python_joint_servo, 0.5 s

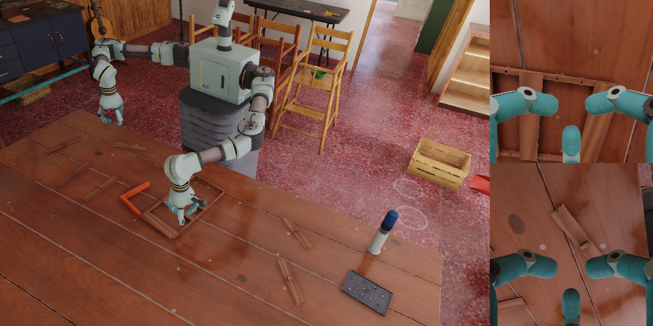R joints 89 65 -87 119 -126 111 64, 414 -331 139, 0 1 -100, -69 72 1, 30, tips 0 -23 133, 20 11 133, -20 11 132. L joints 84 26 -91 57 -124 101 35, 635 232 66, 0 1 -100, 82 57 1, 30, tips 0 23 133, 19 -11 132, -20 -11 132. Torso joints 311. Base. Camera 1240 767 997, -69 -35 -64, -51 86 8
right.servo_j([1.547, 1.135, -1.526, 2.080, -2.206, 1.940, 1.119])
right.gripper.move(0.030)
right.move_thumb(0.000, -0.023, 0.133)
right.move_index(0.020, 0.011, 0.133)
right.move_middle(-0.020, 0.011, 0.132)
left.servo_j([1.458, 0.460, -1.584, 1.000, -2.170, 1.758, 0.603])
left.gripper.move(0.030)
left.move_thumb(0.000, 0.023, 0.133)
left.move_index(0.019, -0.011, 0.132)
left.move_middle(-0.020, -0.011, 0.132)
torso.move(0.311)
base.move(0.000, 0.000, 0.000)

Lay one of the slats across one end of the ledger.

right.servo_j([1.544, 1.140, -1.525, 2.078, -2.204, 1.935, 1.116])
right.gripper.move(0.029)
right.move_index(0.019, 0.011, 0.133)
right.move_middle(-0.020, 0.011, 0.133)
left.servo_j([1.459, 0.458, -1.585, 1.001, -2.171, 1.759, 0.606])
left.move_index(0.021, -0.011, 0.133)
base.move(0.001, -0.031, -0.007)
